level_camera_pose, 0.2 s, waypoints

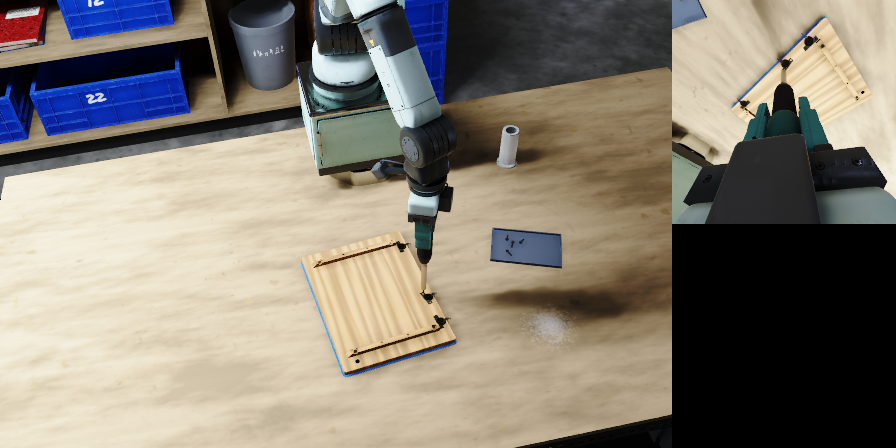R 103 983 930, 0 100 0, -25 0 -97, 36. Camera 1173, -5 71 70, 100 6 0
R526746483500600500475500403036

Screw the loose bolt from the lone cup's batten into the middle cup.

R526746483500600500475500403000
